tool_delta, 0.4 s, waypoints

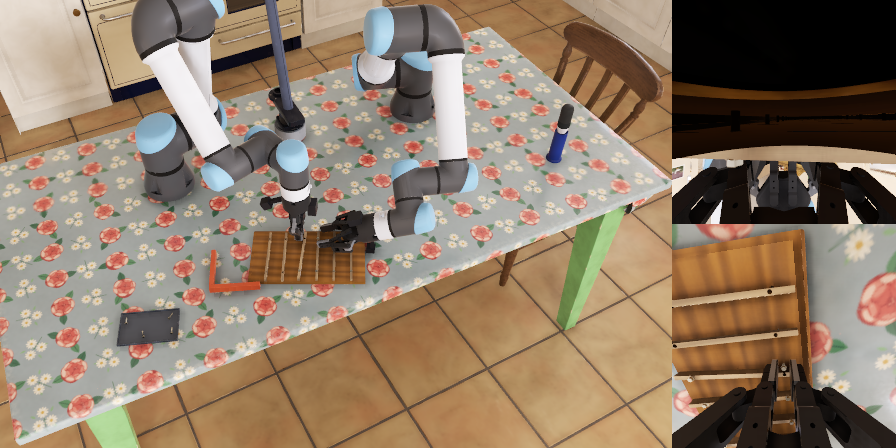R -120 1343 1219, 0 100 0, 14 0 99, 13. L -44 1349 1207, -92 37 13, -14 -1 -99, 51. Camera 2151, -1 73 68, 100 1 0

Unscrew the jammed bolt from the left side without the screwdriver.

R501499504501500500500 L500500500
